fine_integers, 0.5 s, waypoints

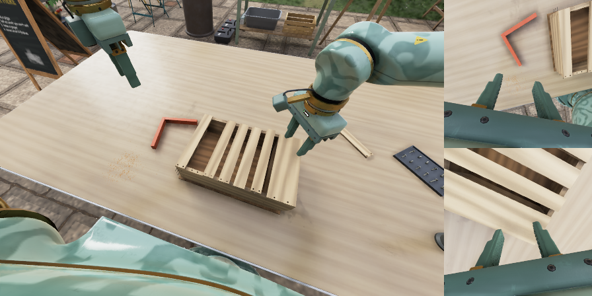R 481 -85 121, -3 1 -100, 81 58 -2, 49. L 451 329 245, 0 0 -100, -50 -86 0, 50. Base. Head 18 57. Camera 195 22 462, 52 17 -84, 31 -95 0
48103,-8547,12129,-14255,-27616,147,4895,45095,32901,24528,30296,-8152,-34,5029,0,0,0,3133,9931

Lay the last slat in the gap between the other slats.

54414,-18536,10439,-21873,-22372,182,5164,45126,32895,24542,30303,-8154,-46,5029,6,-1,-1,3127,9931
